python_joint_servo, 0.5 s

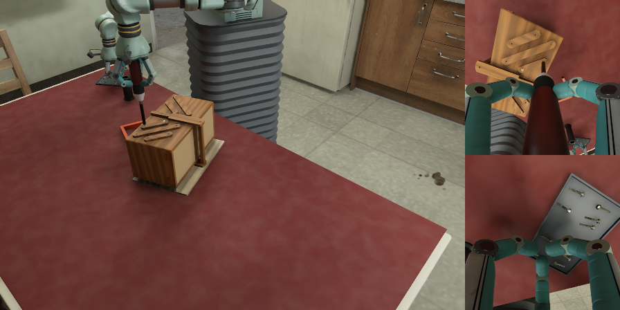R joints 67 34 -86 85 -133 87 -31, 541 -182 39, 5 9 -99, -54 -84 -10, 11, tips 0 -14 133, 12 7 132, -12 7 133. L joints 119 59 -119 72 -112 110 -17, 516 508 322, 1 1 -100, 99 17 1, 27, tips 0 24 132, 18 -9 132, -18 -9 132. Torso joints 396. Base. Camera 634 1547 835, -29 -74 -61, -93 37 -1
right.servo_j([1.172, 0.601, -1.509, 1.481, -2.314, 1.515, -0.544])
right.gripper.move(0.011)
right.move_thumb(0.000, -0.014, 0.133)
right.move_index(0.012, 0.007, 0.132)
right.move_middle(-0.012, 0.007, 0.133)
left.servo_j([2.076, 1.037, -2.080, 1.248, -1.947, 1.921, -0.301])
left.gripper.move(0.027)
left.move_thumb(0.000, 0.024, 0.132)
left.move_index(0.018, -0.009, 0.132)
left.move_middle(-0.018, -0.009, 0.132)
torso.move(0.396)
base.move(0.000, 0.000, 0.000)

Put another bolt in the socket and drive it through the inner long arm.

right.servo_j([1.110, 0.546, -1.511, 1.374, -2.332, 1.439, -0.544])
right.gripper.move(0.012)
right.move_thumb(0.000, -0.014, 0.132)
left.servo_j([2.064, 1.040, -2.077, 1.252, -1.944, 1.910, -0.293])
left.gripper.move(0.012)
left.move_thumb(0.001, 0.007, 0.121)
left.move_index(-0.002, 0.005, 0.114)
left.move_middle(-0.004, -0.001, 0.122)
